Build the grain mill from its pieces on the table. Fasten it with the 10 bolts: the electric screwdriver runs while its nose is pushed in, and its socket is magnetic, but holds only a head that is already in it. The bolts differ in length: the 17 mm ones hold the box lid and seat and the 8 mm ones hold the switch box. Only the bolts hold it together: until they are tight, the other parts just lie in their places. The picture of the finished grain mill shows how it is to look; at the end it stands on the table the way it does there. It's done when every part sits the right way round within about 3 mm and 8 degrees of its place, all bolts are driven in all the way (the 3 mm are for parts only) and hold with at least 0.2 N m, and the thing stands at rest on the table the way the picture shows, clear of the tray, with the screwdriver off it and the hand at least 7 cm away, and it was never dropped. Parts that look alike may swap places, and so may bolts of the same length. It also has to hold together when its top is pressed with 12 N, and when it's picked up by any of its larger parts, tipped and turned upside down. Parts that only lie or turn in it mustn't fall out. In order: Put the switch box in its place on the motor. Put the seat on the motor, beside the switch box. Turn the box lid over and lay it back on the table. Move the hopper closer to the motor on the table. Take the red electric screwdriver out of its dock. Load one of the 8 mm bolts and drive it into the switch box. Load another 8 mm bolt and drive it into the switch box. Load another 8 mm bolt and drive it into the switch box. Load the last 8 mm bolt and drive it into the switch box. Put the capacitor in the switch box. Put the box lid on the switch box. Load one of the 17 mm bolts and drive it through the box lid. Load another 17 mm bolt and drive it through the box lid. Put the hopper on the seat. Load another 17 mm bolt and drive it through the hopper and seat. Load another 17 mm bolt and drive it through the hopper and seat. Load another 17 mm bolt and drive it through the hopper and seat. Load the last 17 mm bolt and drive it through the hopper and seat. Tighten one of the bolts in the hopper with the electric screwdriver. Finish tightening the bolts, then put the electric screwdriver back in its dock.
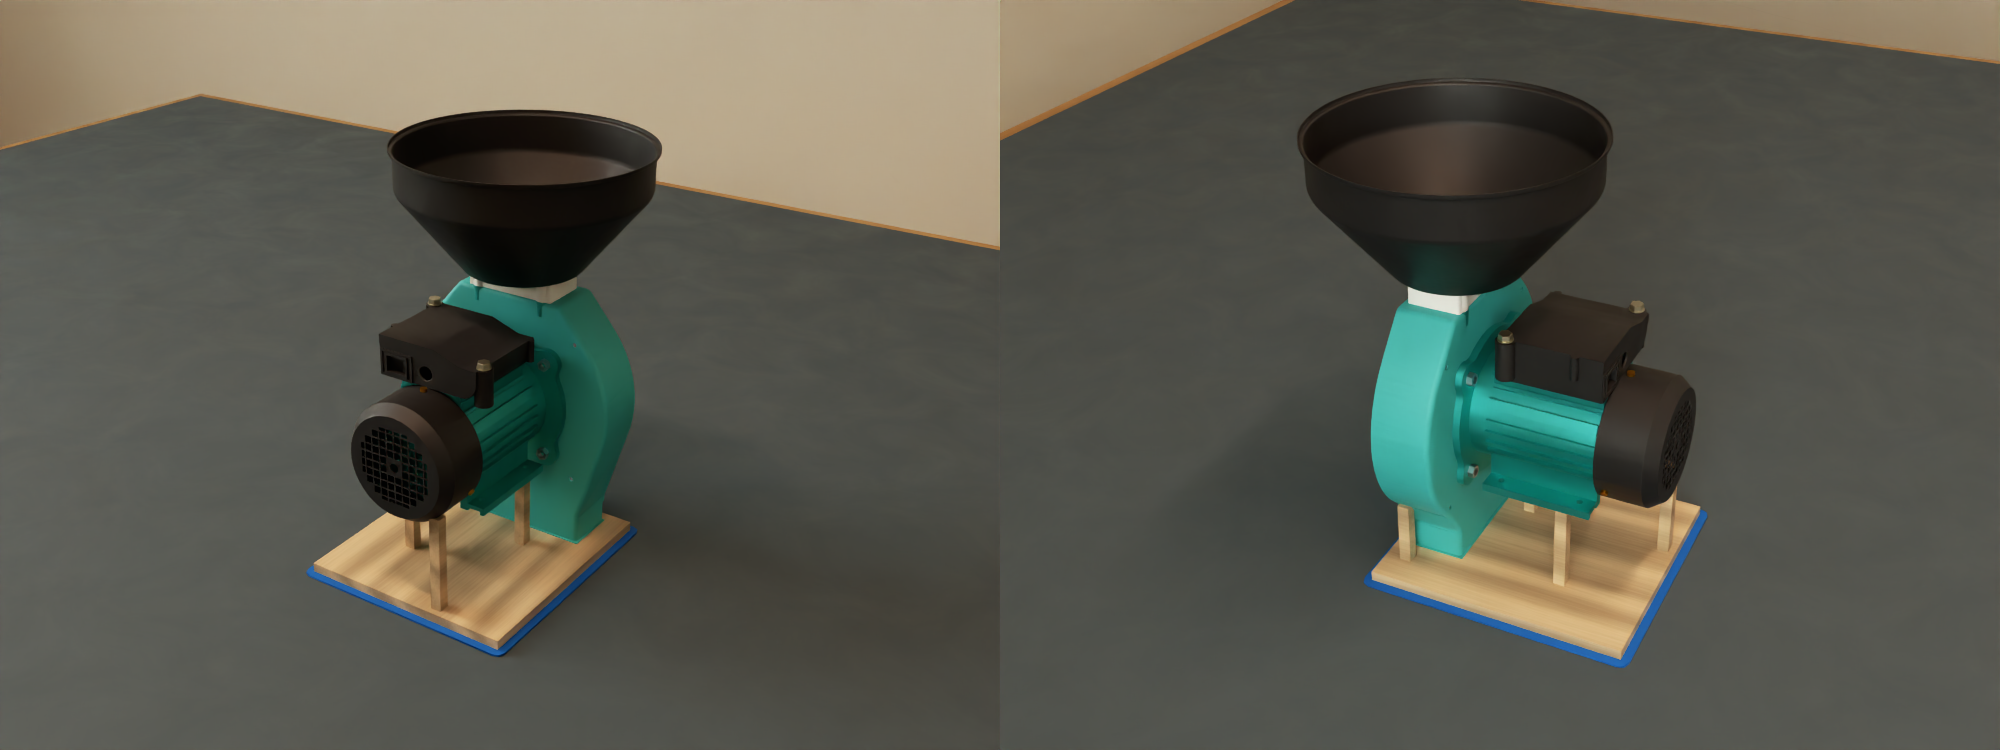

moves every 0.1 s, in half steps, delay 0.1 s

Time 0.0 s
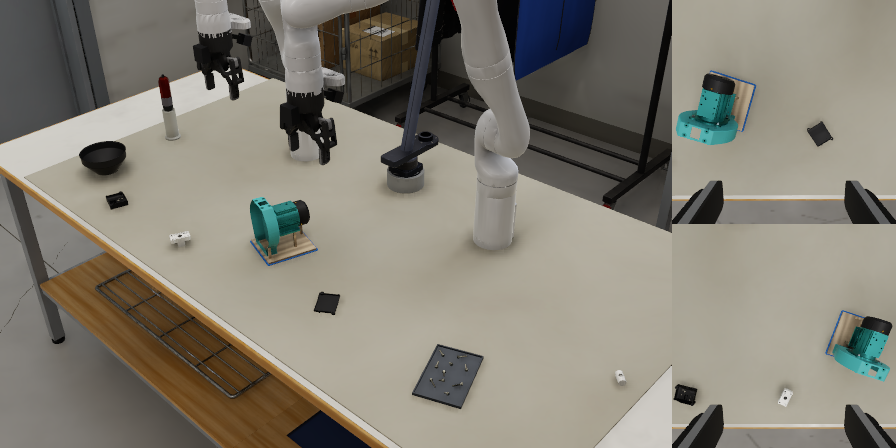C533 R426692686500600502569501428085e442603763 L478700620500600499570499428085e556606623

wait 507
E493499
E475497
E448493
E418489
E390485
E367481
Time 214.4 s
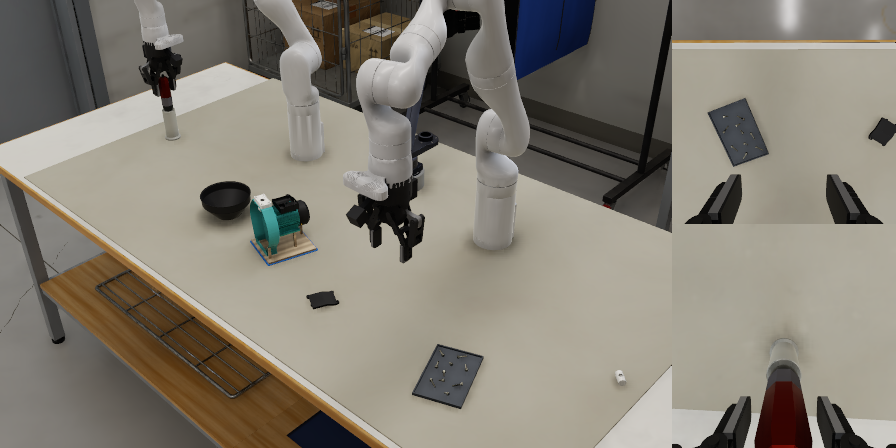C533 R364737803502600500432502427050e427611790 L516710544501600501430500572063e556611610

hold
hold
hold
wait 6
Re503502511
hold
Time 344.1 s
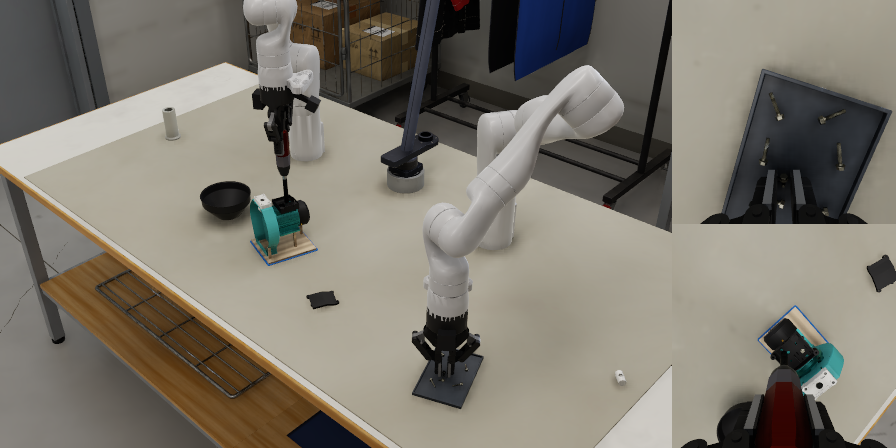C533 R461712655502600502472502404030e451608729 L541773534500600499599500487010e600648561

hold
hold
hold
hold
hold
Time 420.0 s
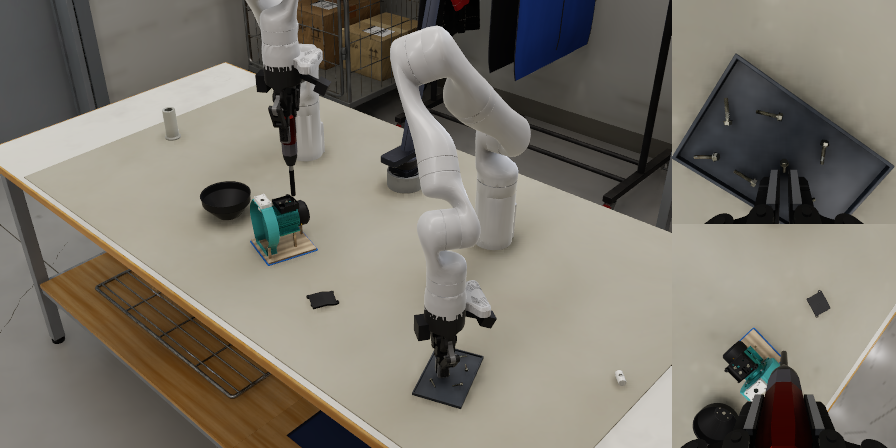C533 R467688624502600501472502404030e452626698 L540772533499600500518500402006e534635587

L500506500500500500494
hold
hold
hold
hold
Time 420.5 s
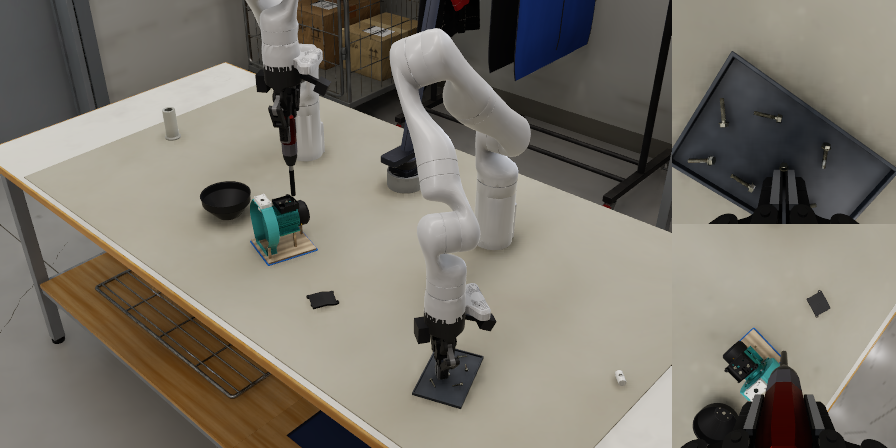C533 R467688624502600501472502404030e452626698 L540773533499600500518500402002e534636587

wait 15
R500500500 L500498500
R500502500 L499492501
R500508500 L497484503500504500500
R500514500 L493476504501510501500
R501518499 L487474513506522503500
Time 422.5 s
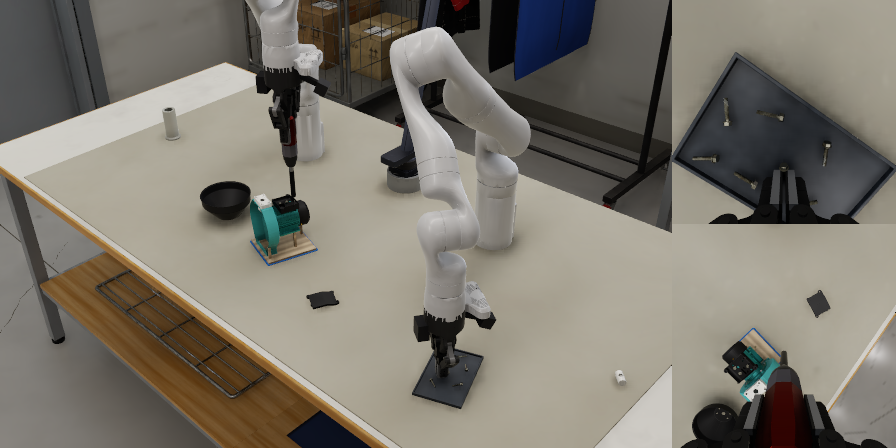C533 R467689623502600501472502404030e452626698 L540771533499600500517500401002e534635587

R503518500500498500500 L480472520509532506500
R501516501 L475476531511544508500
R500516503 L471482541514554511500
R500508500 L468486544514560514500
L465486542513562515500
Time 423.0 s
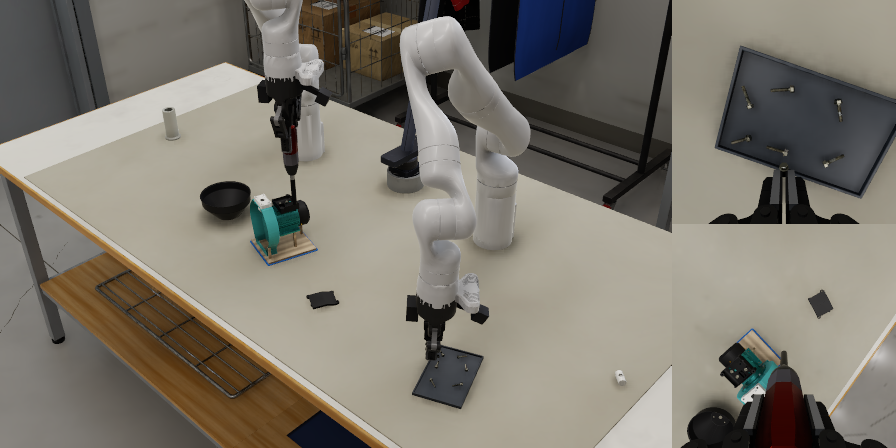C533 R468694623502600501473502404030e451626699 L535765540495599509484508402002e539630589

L467490543513564518500
L464490546512564520500
L467488546512562522500
L465486547510562524500
L467486543510560527500
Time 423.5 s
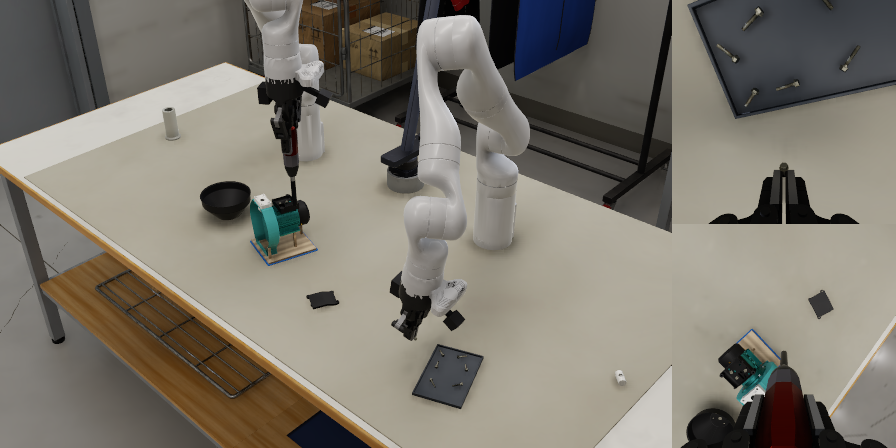C533 R468695623502600501473502404030e451626699 L526762551489596525431510428002e546629586

L464488543509560528500
L467490543507558530500
L467490546507558530500
L467488546508556532500
L464486546508556535500
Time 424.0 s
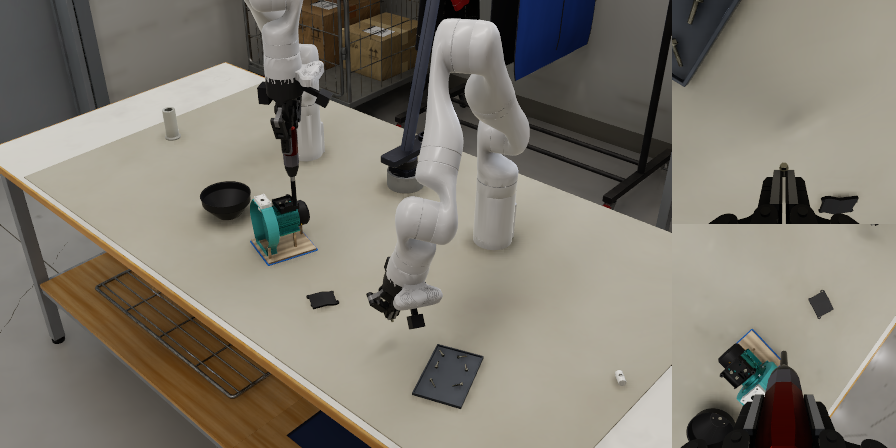C533 R468695623502600501473502404030e451626699 L516759564482590541403490480002e553630581

L465486544505554538500
L464488543503552537500
L467490543503552540500
L465488544503552542500
L465488544502550544500
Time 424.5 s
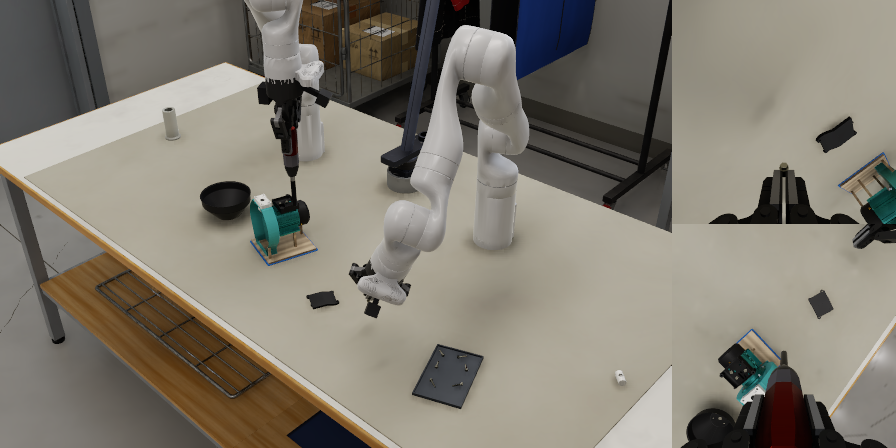C533 R468695623502600501473502404030e451626699 L506756575477581554413458526002e559633575

L464488546501548545500
L464488546501548545500
L465486544501546548500
L464488546499546550500
L465488544499544552500
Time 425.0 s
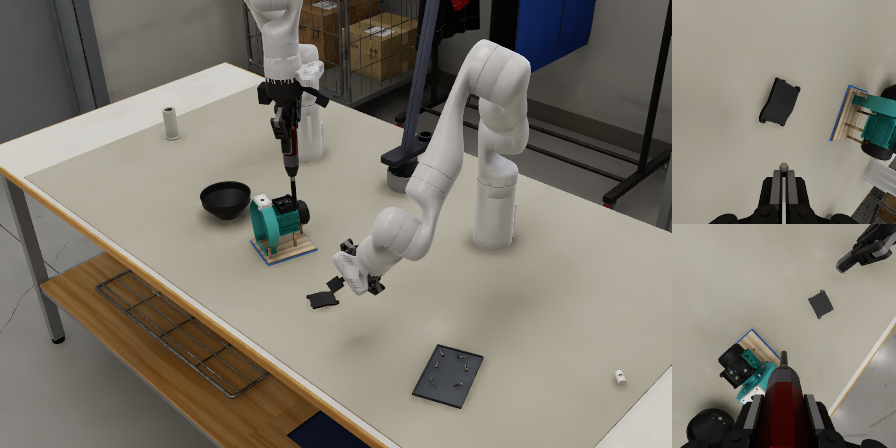C533 R468695623502600501473502404030e451626699 L497752586473571565451432554002e563638569

L464488546499542552500
L465488542498540554500
L464488543497538555500
L465486542495536557500
L467484543497534558500
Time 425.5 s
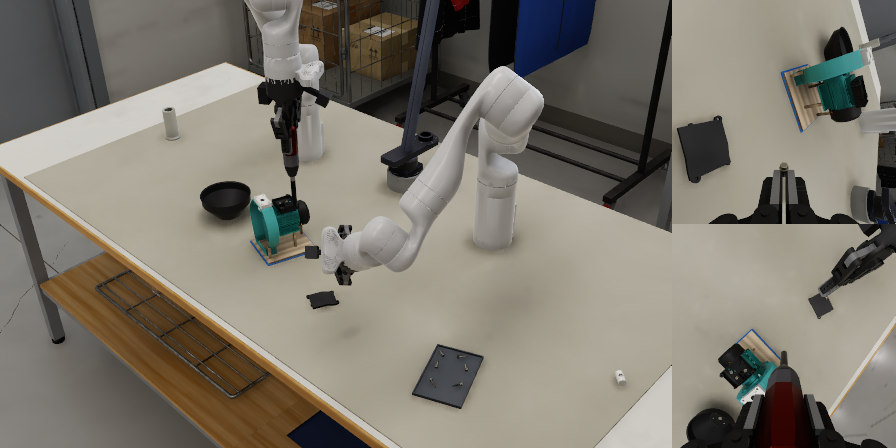C533 R468695623502600501473502404030e451626699 L487749597468559575510424564002e568648561

L467486543497532558500
L467488543495530559500
L465486544494530561500
L464484543494528561500
L465484542494524561500
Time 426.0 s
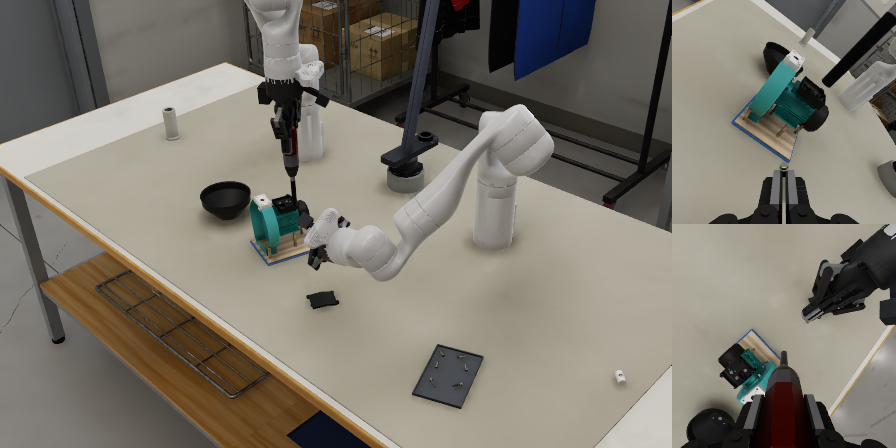C533 R468695623502600501473502404030e451626699 L478745609464544582564448556002e571663552

L468486541494522558500
L472488537494518552500
L476492533495514545500
L482494524496510535500
L489496514497506523500
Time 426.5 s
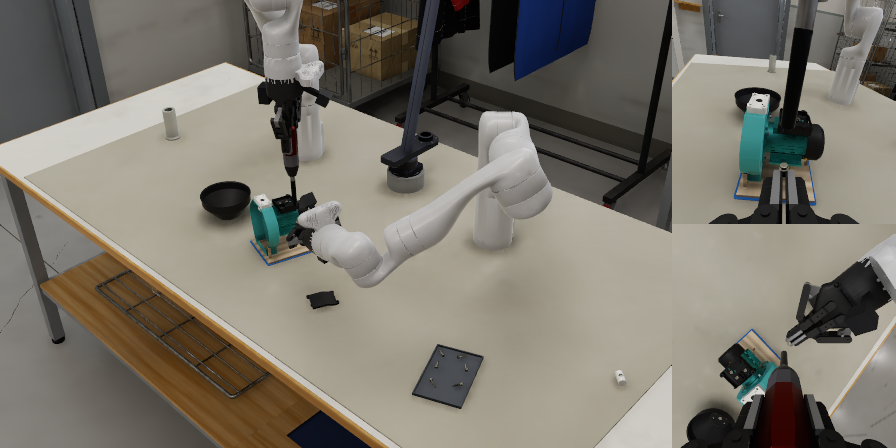C533 R468695623502600501473502404030e451626699 L470741619462531587590490543002e572680547

L494496506499502510500
hold
hold
hold
hold
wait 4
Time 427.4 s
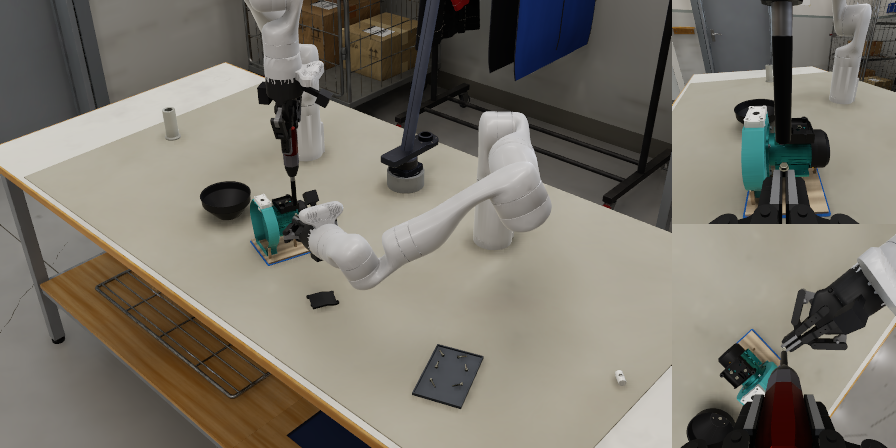C533 R468695623502600501473502404030e451626699 L469740621461528588591500541002e572684546

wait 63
L500498500
L500496500
L500492500
L500488500
L500484500
L500482500
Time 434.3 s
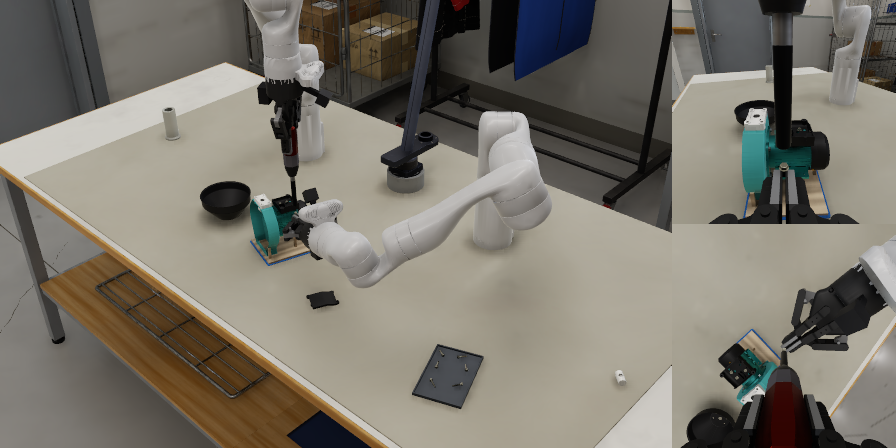C533 R468695623502600501473502404030e451626699 L469739621461528588591500541002e572683546

L500484500
R500498500500502500500 L500484500
R500498500500506500500 L500488500
R500498500500512500500 L499492501
R500498500500518500500
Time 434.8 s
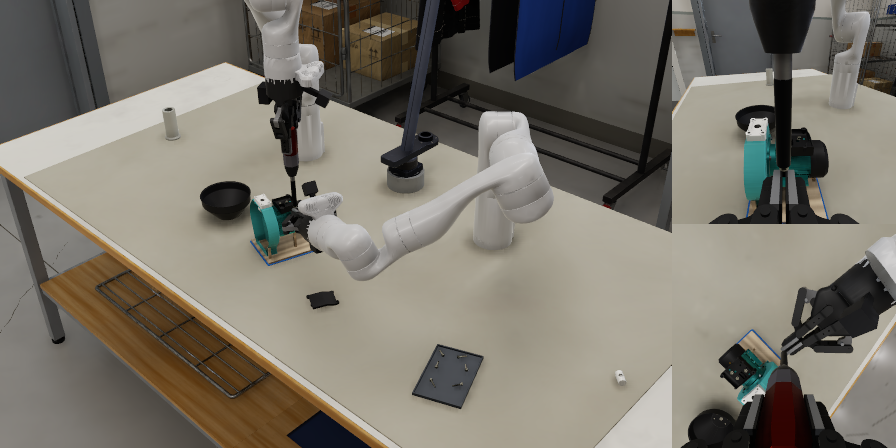C533 R468695623502600501470502405030e451626699 L469735621461528588591500541002e573680547

R499498501500524500500
R500500500499528501500
R501500501499532501500
R500500500500536500500
R500498500500536500500
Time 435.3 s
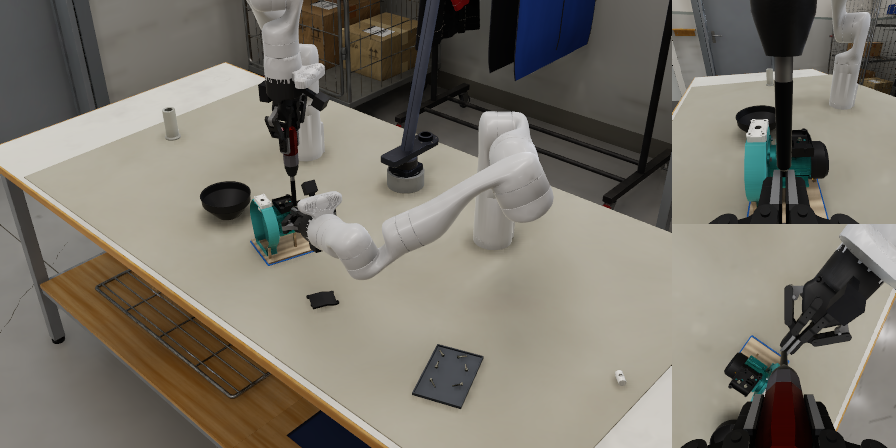C533 R468695624502600501450502413030e452625700 L469734621461528588591500541002e572680547

R500498500500536500500
R500498500499536501500
R500500500500536500500
R500500500500536500500
R500500500500536500500
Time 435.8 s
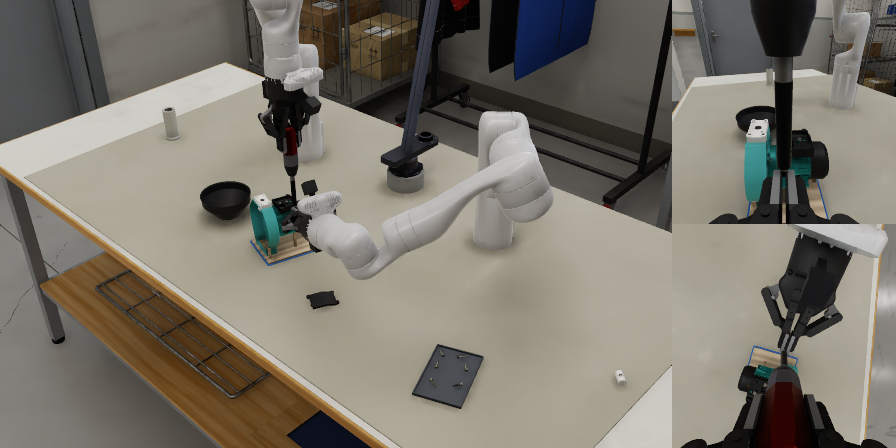C533 R468694624502600500424502434030e454624700 L469734621461527588591500541002e572680547

R500498500500536500500
R501498499500536500500
R500498500499536501500
R501496501499536501500 L500500500
R500496500500534500500
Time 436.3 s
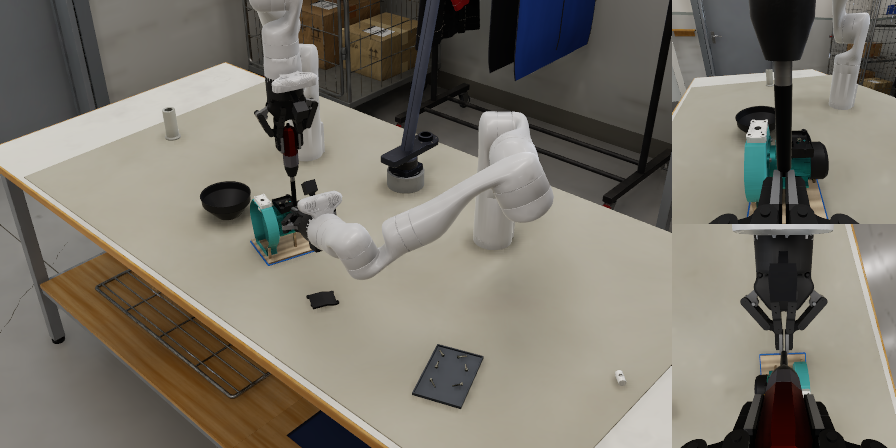C533 R468695624502600499407502463030e456624701 L469734621461527588591500541002e572680547

R500496500500532500500
R500498500500524500500 L500498500
R500498500500514500500
L500496500
R500500500500498500500
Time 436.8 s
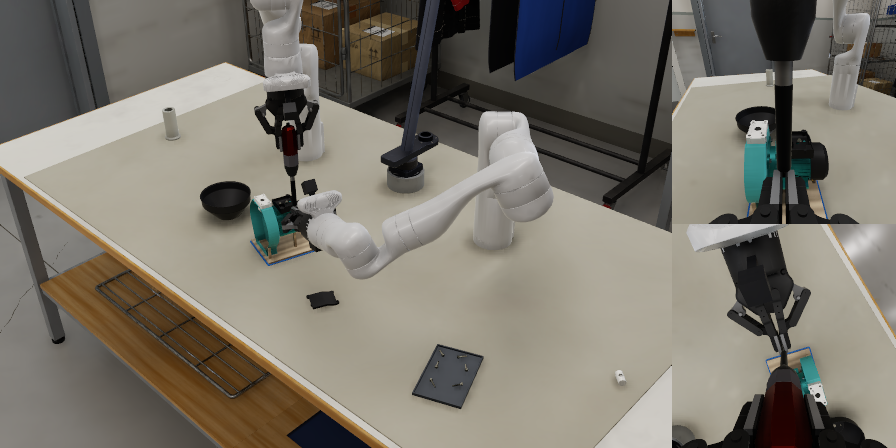C533 R468694624502600499401502486030e457623701 L469734621461528588591500541002e572680547

R501500501499494501500
R500500500500494500500
R500500500500496500500
hold
hold
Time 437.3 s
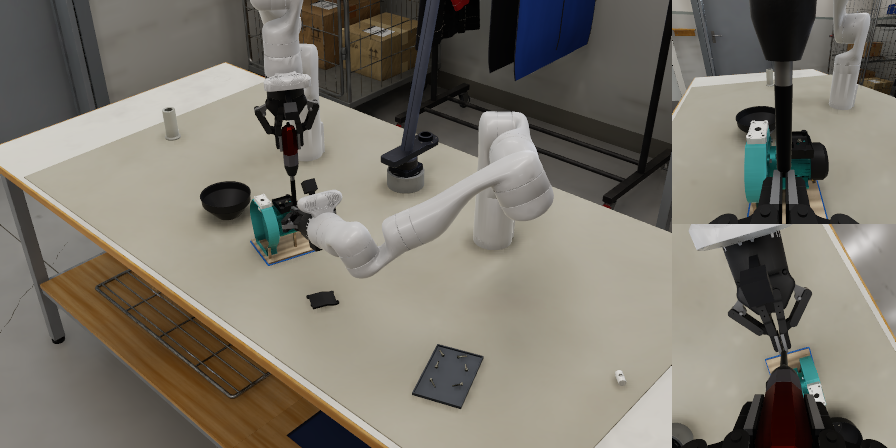C533 R468694624502600499401502483030e457623701 L469734621461528588591500541002e573679547

hold
hold
hold
Re523496503 Le514532491
hold
hold
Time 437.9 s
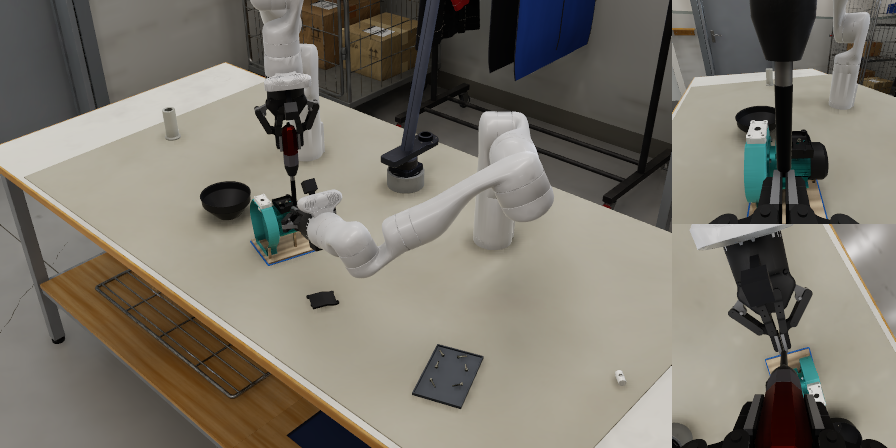C533 R468694624502600499401502483030e458623701 L469734621461528588591500541002e573681546

hold
hold
hold
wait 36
L500498500501500501507
hold
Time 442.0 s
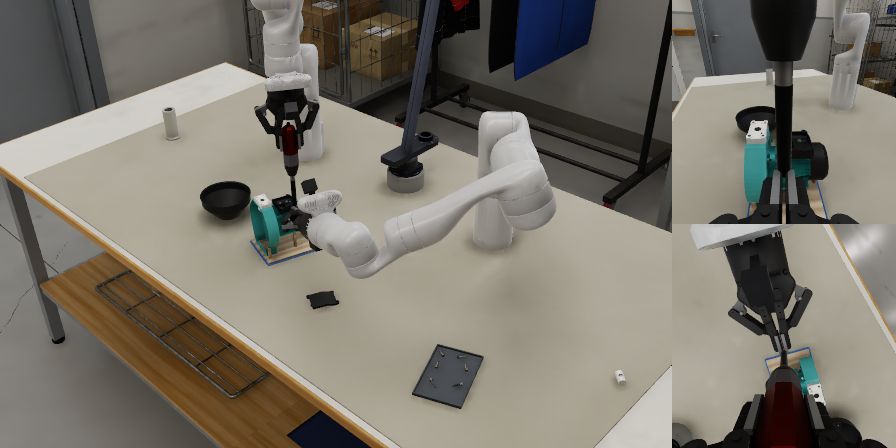C533 R468694624502600499401501483030e460622701 L469734621461528588591500541002e574683546

L500500500500500500514
L500500500500500500503
L500500500500500500505
hold
L501500499
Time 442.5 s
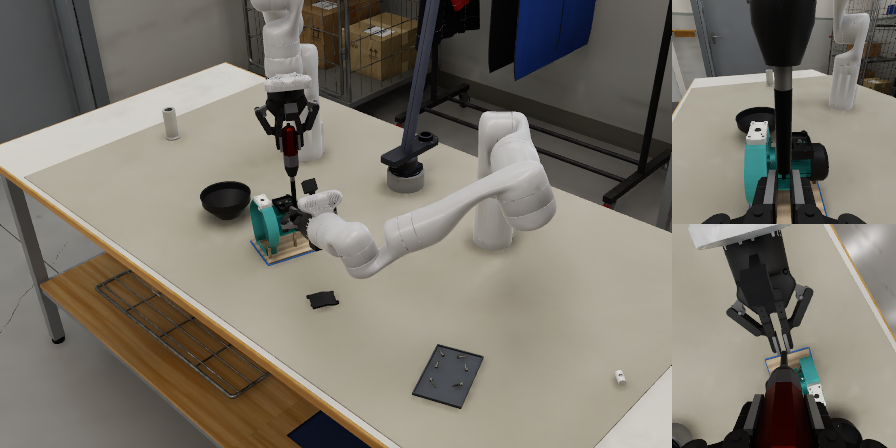C533 R468695624502600499401502483030e460622701 L469734621461527588591500541009e574683546

L503498494
R500494500 L505496486
R499490501500498500500 L512496476500500497500
R500486503500496500500 L522496469501500493500
R497484509500490500500 L536498460503498486500
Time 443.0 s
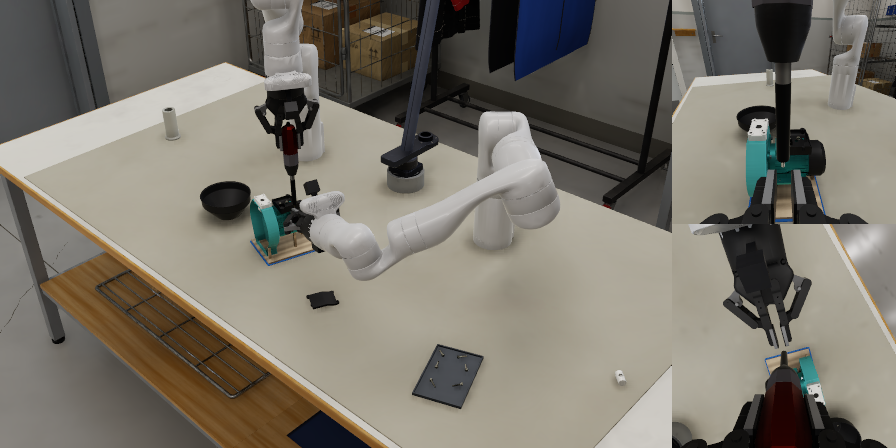C533 R468694624502600499402502482030e460622702 L471733618461528588591499541011e576683546

R497486517500480500500 L552502453504496479505
R493490530500466500500 L566508444504492470500
R493494538500454500500 L576510442504492462500
R491500547500444500500e468474544 L584512442505490457500
R491508552501436499500e447480543 L586514446505488455500
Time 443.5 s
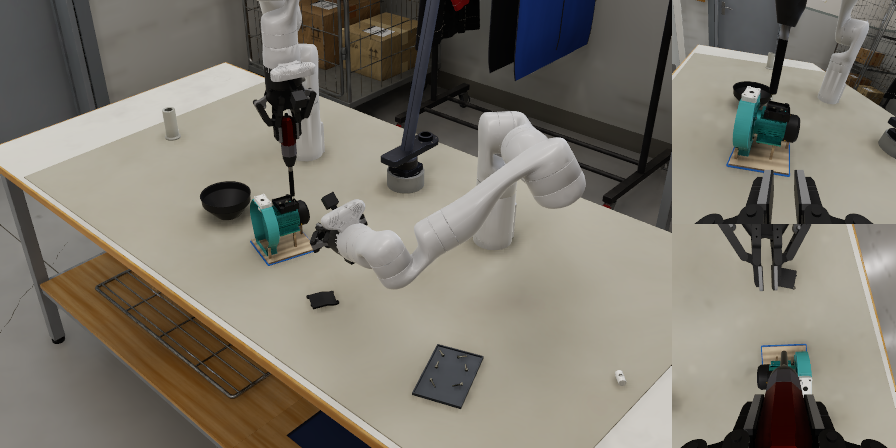C533 R466692632502600499413501450030e456617710 L488735603464535586584471547016e588671549

R489512554501434499500e437486542 L587518445504488453500
R489512554500434500500e434492539 L584516448504488453500
R494516550500438500500 L586516446504486453500
R496520544500442500500 L587514448505484455504
R496524535503454500500e476496522 L587514448502484455500
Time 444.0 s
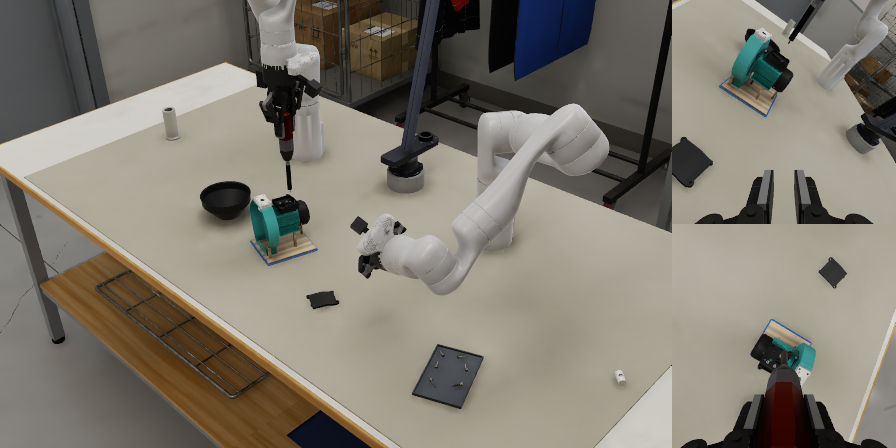C533 R464696644502600500450501413030e444614719 L509739590469545584561442554016e594662553

R495526528503466500500 L588518446502482455500
R499526518501478499500 L587518448501482456500
R502524510501488499500 L590522448501480456500
R500512503 L587518448501480456500
R500506500500500500500 L590518445501478456500
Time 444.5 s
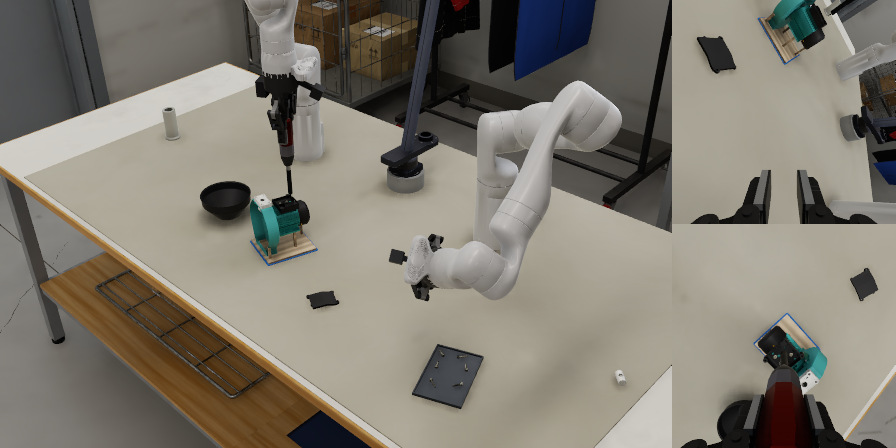C533 R464703649502600502472502404030e439614723 L534744575474556579519423561020e599652559

L587516445499478458500
L587516445499478458504
L584514445498478459500
L587514442498476459500
L585516444498474459500
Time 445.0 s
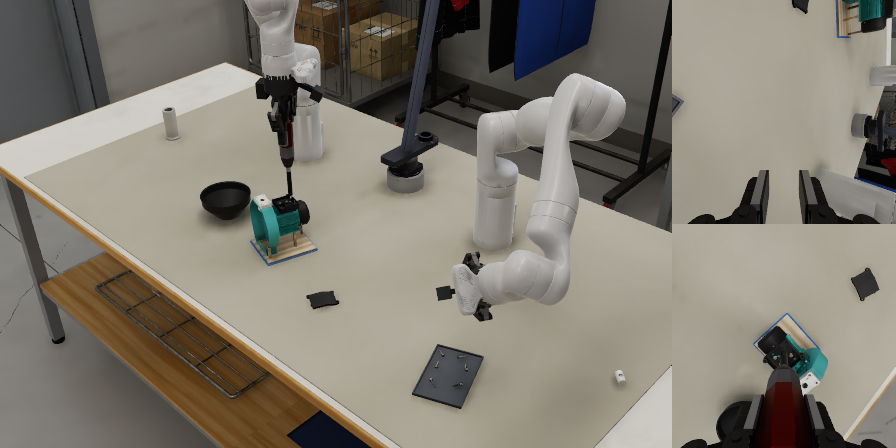C533 R464703649502600501472502404030e439613723 L555748562480564574481423561024e600650560

L584518445497474460500
L583520446497472460500
L584518445495472462500
L584518445495472462500
L584514445494472463505
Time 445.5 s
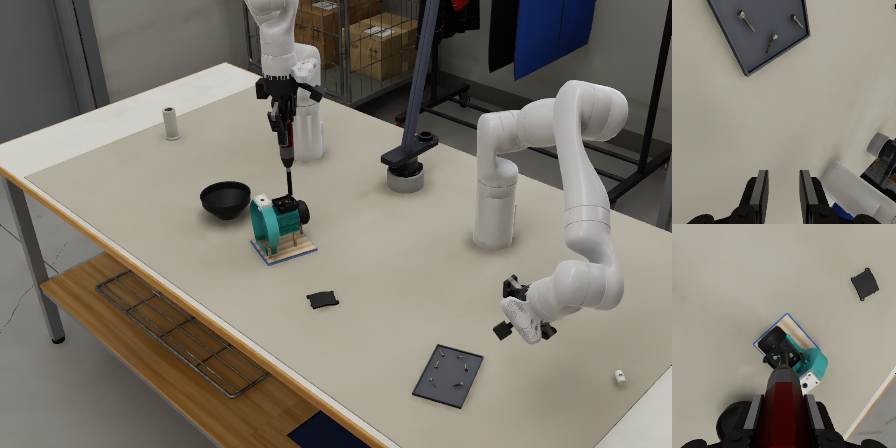C533 R464703649502600501472502404030e439613723 L578752547485572568441438553024e601651560

L586516446494470463500
L587516445494468463500
L586516446492468465497
L586518446491468466500
L584522445491468466500
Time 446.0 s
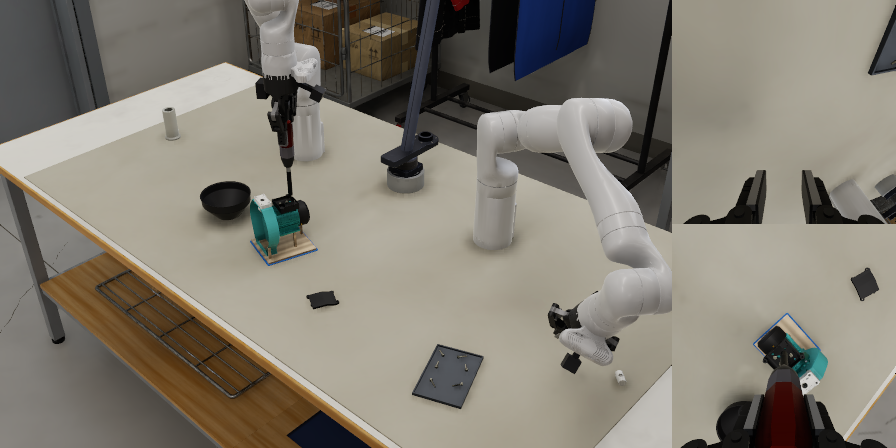C533 R464703649502600501472502404030e439613723 L601756533491579560413465534027e603657557

L580520444492466468500
L573516448491470472500
L569514455491474475500
L556512465493478479505
L543508475494482486500
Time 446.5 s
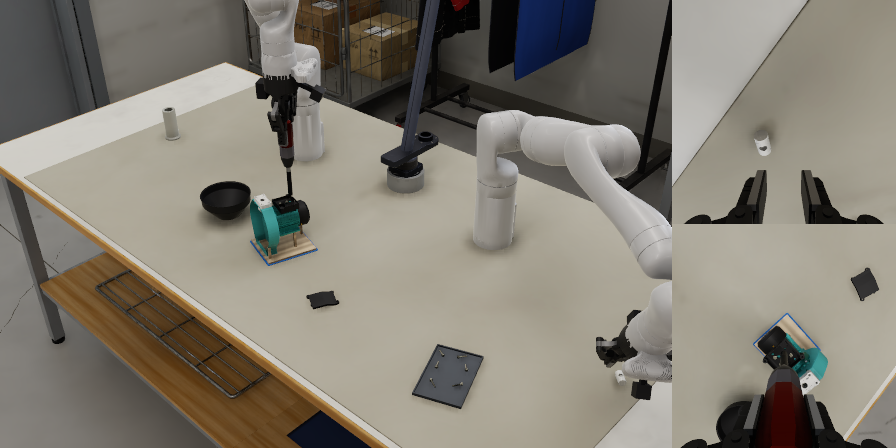C533 R464703649502600501472502404030e439613723 L621760520497585553401491509027e607668553

L525506485496490493500
R500498500 L511502494499498496496
L499502499
hold
hold
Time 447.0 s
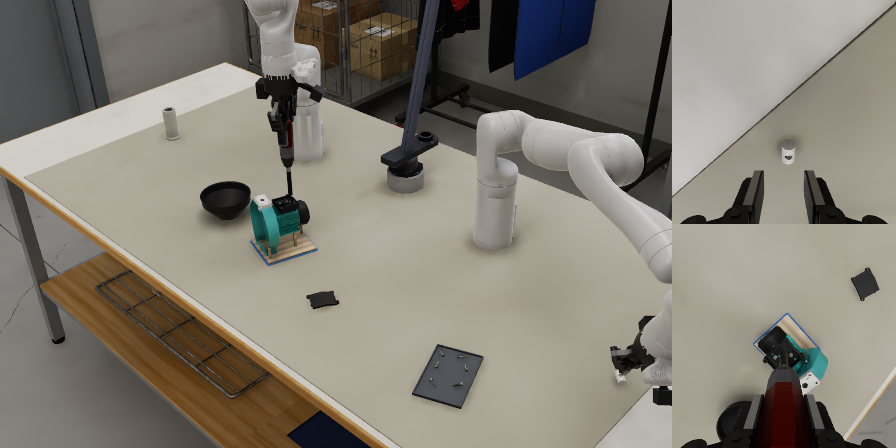C533 R464703649502600501472502404030e439613723 L625761517498586551400496503028e609672552

hold
hold
hold
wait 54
R500500500
R500504500
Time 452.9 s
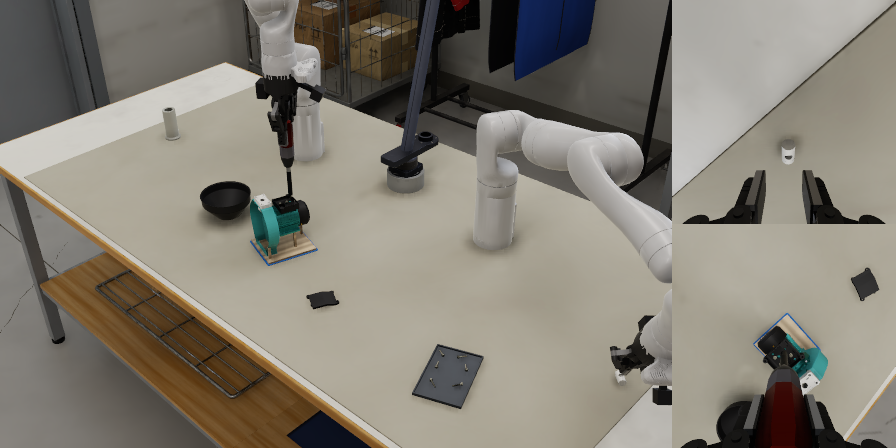C533 R464703649502600501472502404030e439613723 L625761517498586551400496503028e608671552

R500508500
R497514500
R497516500
R497518500
R499516499
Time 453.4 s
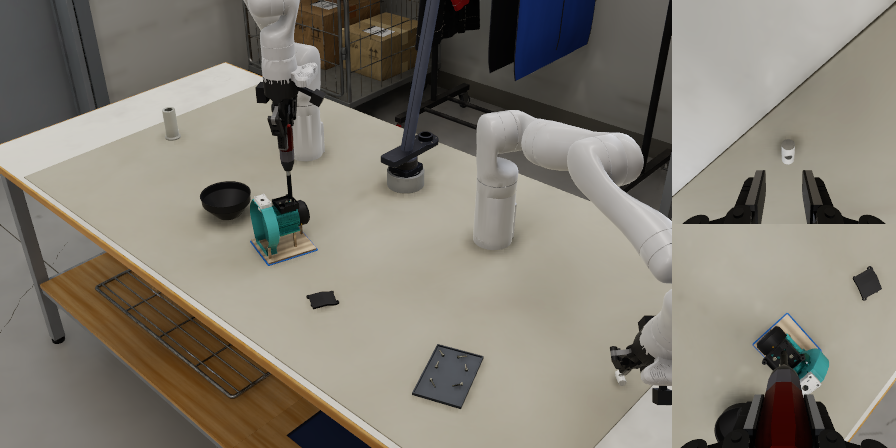C533 R463706649502600502472502404030e439614722 L625761517498586551400496503028e608671552

R499516499
R500512500
R501506499
R501506501
R500508500
